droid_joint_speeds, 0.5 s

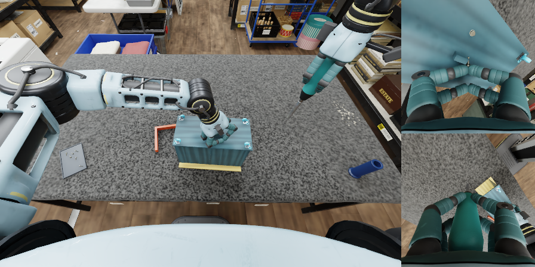R joints 104 63 -83 103 -79 107 88, 452 -293 1159, 1 0 -100, -71 71 -1, 7, tips 21 -11 128, 19 12 129, -19 7 128, -19 -10 128. L joints 87 18 -103 99 -92 56 19, 411 -76 945, 1 -35 -94, 46 -83 32, 0, tips 19 7 109, 19 -7 109, -19 -6 109, -19 6 109. Torso joints 754. Base. Head 0 58. Camera 123 -2 1440, 53 0 -85, 0 -100 0

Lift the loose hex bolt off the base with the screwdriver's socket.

[0.00, 0.00, 0.00, 0.00, 0.00, 0.00, 0.00, 1.00, 0.000, 0.000, 0.000, 0.000, 0.000, 0.000, 0.000, 0.000, 0.000, 0.000, 0.000, 0.000, 0.01, 0.00, 0.01, 0.01, 0.01, 0.01, 0.01, 1.00, 0.000, -0.007, -0.005, 0.000, 0.010, -0.006, 0.000, 0.007, -0.005, 0.000, -0.008, -0.006, 0.000, 0.000, 0.000, 0.000, 0.00, 0.00]
